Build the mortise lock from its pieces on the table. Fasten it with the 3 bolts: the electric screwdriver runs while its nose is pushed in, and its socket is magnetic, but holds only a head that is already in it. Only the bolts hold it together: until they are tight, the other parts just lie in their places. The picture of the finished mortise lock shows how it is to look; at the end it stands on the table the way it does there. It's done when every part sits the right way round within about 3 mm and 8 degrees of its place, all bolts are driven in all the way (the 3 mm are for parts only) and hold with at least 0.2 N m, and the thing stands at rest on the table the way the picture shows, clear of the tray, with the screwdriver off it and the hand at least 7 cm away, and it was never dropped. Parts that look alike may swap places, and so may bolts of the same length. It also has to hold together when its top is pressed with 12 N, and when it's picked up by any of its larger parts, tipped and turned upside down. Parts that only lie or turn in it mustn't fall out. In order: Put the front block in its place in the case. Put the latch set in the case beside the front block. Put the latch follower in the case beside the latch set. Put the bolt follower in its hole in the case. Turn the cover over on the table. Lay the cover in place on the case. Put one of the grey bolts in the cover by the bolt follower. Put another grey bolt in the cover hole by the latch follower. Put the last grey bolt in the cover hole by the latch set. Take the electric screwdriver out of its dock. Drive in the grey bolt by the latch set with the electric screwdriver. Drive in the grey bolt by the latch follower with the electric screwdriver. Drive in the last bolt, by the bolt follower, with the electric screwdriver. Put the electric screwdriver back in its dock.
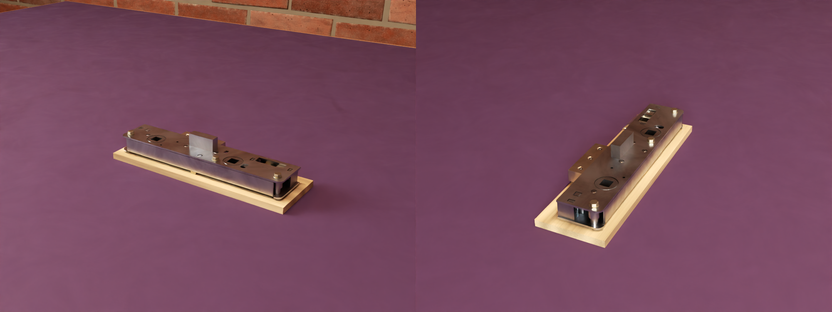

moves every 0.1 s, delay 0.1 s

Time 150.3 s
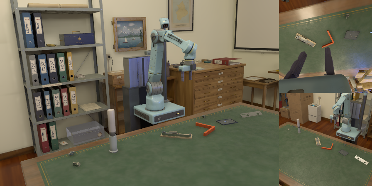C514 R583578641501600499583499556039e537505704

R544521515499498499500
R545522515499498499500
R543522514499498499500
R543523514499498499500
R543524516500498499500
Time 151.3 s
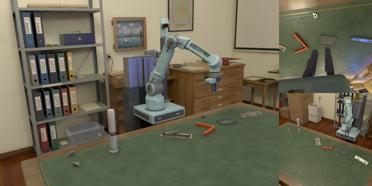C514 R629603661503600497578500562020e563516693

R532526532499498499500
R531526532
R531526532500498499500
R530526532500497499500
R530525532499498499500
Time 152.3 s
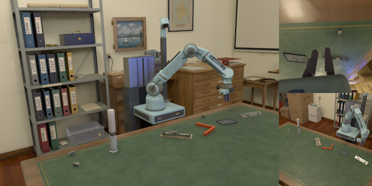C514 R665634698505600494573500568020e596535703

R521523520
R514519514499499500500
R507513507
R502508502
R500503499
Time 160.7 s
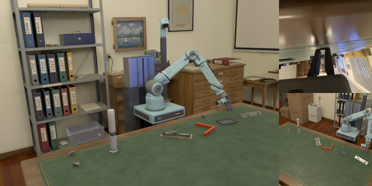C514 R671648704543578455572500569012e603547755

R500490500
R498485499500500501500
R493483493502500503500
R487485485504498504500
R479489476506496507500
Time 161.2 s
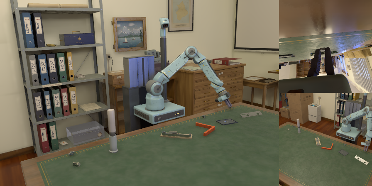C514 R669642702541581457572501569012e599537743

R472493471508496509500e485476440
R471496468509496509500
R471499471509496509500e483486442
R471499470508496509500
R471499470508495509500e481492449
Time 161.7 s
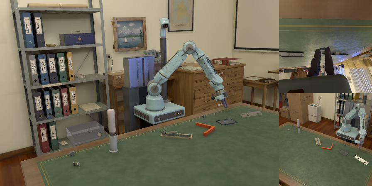C514 R654639686529591472567501574012e589527711

R471498469508495509500e480495454
R469498467509495511500e479497456
R465497463509495512500
R465498463509495512500
R465498462509495513500
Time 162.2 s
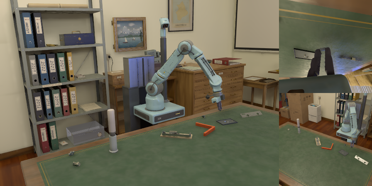C514 R634637666510599492559501581012e577526687

R464498461509494513500
R463498462509494513500
R463499462508494513500
R464500462507495513500
R463501461507495514500
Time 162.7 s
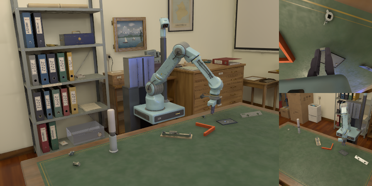C514 R616636647489599506551500586012e569530670

R463501461507495514500
R463501462507494514500
R464501462507494514500
R464501461506495514500
R463502460506495514500
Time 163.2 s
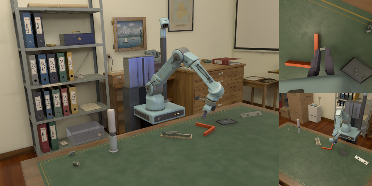C514 R594637624460590518541500591012e568540658

R463501461505495514500
R463501461505495514500
R464501460505494515500
R464501460505494515500
R466501463504495514500
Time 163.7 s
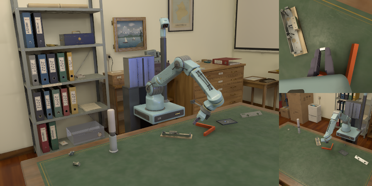C514 R574637602436574522532500595012e570554648

R468502467503495512500
R476505474503496510500
R484507482502497507500
R492508491
R498506497500499501500
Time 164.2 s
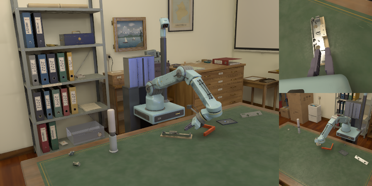C514 R562640590424562521526500596012e571566642

hold
R500501500
hold
hold
hold
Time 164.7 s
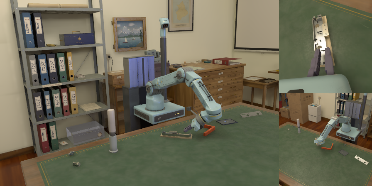C514 R562641590424562520526500597012e572567642

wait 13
R500501500
R500503500
R500505500500499500500
R499507500
R499507500500499499500
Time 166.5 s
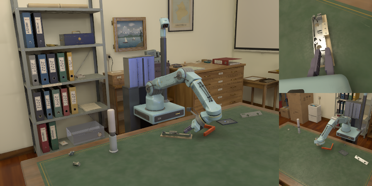C514 R562643590424562520525500597012e572568642

R500507500
R500506500
R500504500
R500502500
R501501500
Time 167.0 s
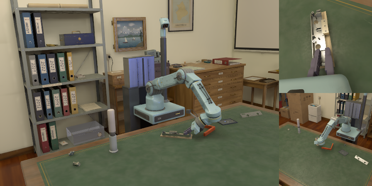C514 R562645589424562519524500597012e571569641

hold
R501502501
R500502501500500500500
hold
R499500500
hold
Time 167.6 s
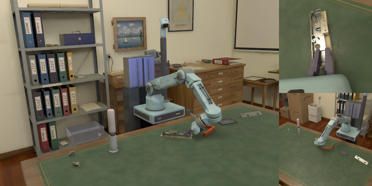C514 R562646590424562519524500597012e572569641

R499500499
R500500499
R501500499
hold
R501500500
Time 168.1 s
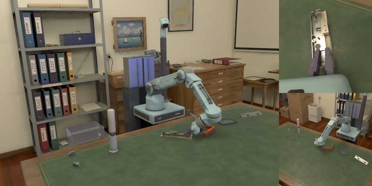C514 R562646589424562519524500597012e572569641

hold
R500501501
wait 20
R500501500500500500515
R500501500500500500505
hold
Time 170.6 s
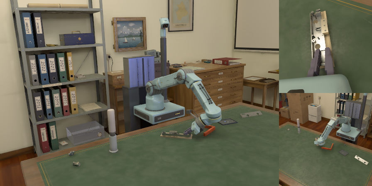C514 R562646590424562519524500597022e572569641

hold
hold
R500500501
hold
hold
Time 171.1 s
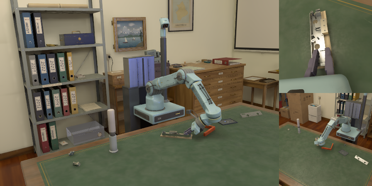C514 R562646590424562519524500597017e572569641

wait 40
R500499500
R500498500
R500495500
R500492500
R500490500
R500488500
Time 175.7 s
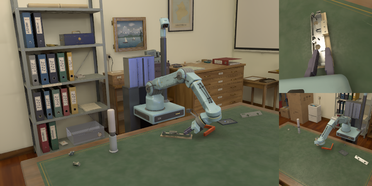C514 R562643590424562519524500597017e572567642

R500488500
R499490500
R499493500
R500494500
hold
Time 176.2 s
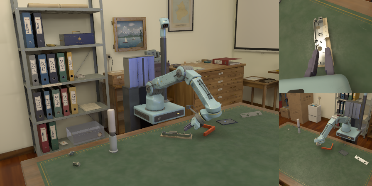C514 R562638590424562519524500597017e571564643

hold
hold
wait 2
B500498500
B500492500
B500482500
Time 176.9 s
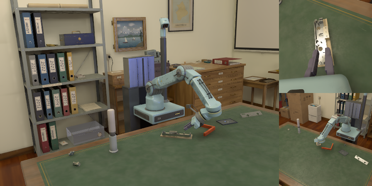C514 R560638589424562519524500597017e570564643

B500471500
B500461500
B500453499
B500447499
B500442500
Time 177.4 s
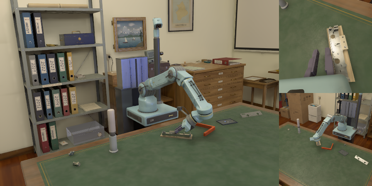C514 R539638576424562519524500597017e551564631

B499438500
B499435500
B500435499
B500437499
B500441500
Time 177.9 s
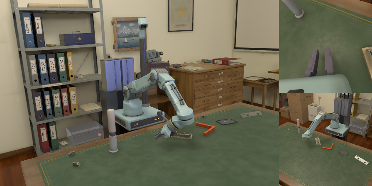C514 R508638557424562519525500597017e521564613

B500446500
B500451500
B500459500
B500467500
B500476499
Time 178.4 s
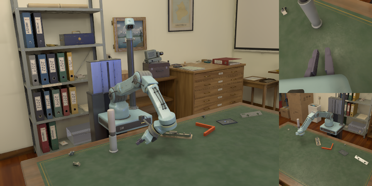C514 R490638546424562519525500597017e500564600

B500487499
hold
hold
hold
hold
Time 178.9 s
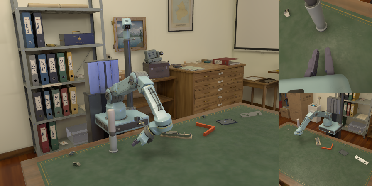C514 R487638544424562519525500597017e497564598

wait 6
R500499500
R499494500500500499500
R498487499500499498500
R497476498499499497500
R497467498499499495514
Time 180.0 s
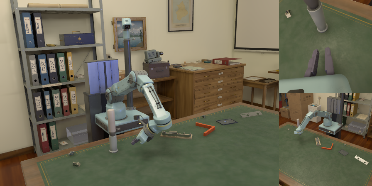C514 R486634544425564519524500597017e495559599

R495459497499499494500
R495455497499498493500
R495452497498498493500
R495451498498498493500
R494452497499498493500
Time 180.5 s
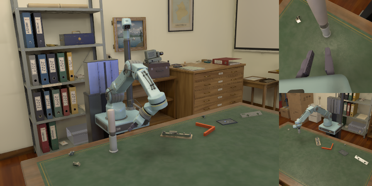C514 R484607542434574514520500598031e488543607

R494452497499498493500
R494453497499498493500
R492455496498498493500
R485463493498498493500
R477472491499499493500
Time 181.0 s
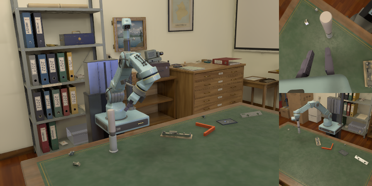C514 R480584540443582509517500599031e480533612

R469485488500499493500
R462494484499498493500
R456498482499498493500
R455500483499498493500
R457505484499498493500
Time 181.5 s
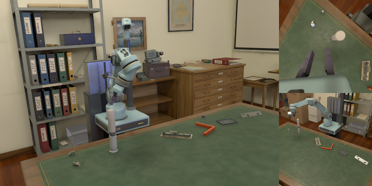C514 R460578533455589507514500599031e467532609

R461510486499498493500
R467520487499498493500
R473529489499499493500e474505492
R478539491499499493500
R481544493499498493500
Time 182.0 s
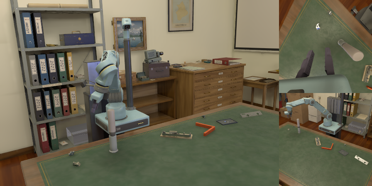C514 R442589525467594504510499599031e453535604

R484545493499498493500
R483546493499498493500
R482547492499498492500
R483546493499498492500
R482545493499498493500
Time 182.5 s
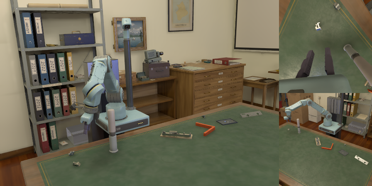C514 R432614521480598502507499600031e442542598

R484545493499498493500
R484544494499499493500
R487541495500499494500
R490533496500499496500
R494525497499499497500
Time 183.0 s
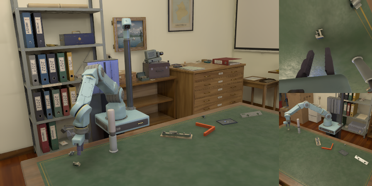C514 R423639518492600501504499600031e432554592

R497515499
R499508500
hold
R500501500
hold
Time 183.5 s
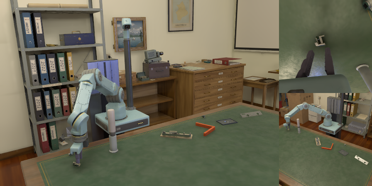C514 R423643518494600500503500600031e431557591

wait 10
R500502500
R500505500
R500508501
R499510501499500501500
R499510500
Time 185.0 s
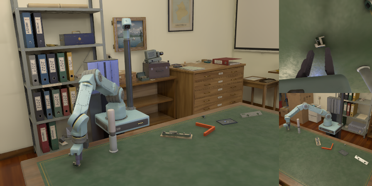C514 R422646518494600500503500600031e430558590

R500509500500500500500
R500506500
R500503500
R500502500
hold
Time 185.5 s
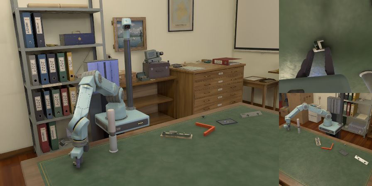C514 R422650518493600500503501600031e430559590

hold
R500500500500500500488
hold
hold
hold
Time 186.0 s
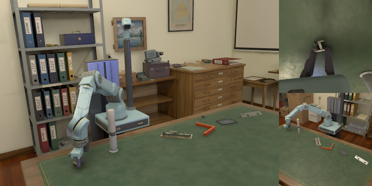C514 R422650518493600500503501600024e430559590

hold
hold
R500500500500500500490
hold
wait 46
R500498500
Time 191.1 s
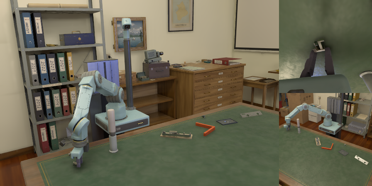C514 R422650518493600500503501600024e430559590

R500496500
R500491501
R500487502
R499484507500499500500
R499484514500498500500
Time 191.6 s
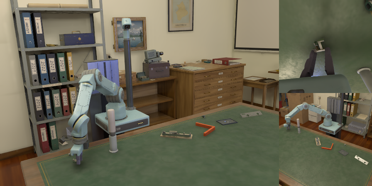C514 R422644520493600499502501600024e430555592

R498486526500495500500
R497489536501493499500
R496493543501492499500
R496496548500492499500
R496497551500491499500
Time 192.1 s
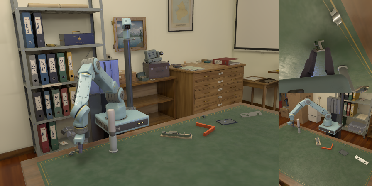C514 R420639542494600498488501599024e427538605

R496496551501491499500
R497497550501491499500
R496498549501491499500
R497498548501491499500
R499498547500491499500
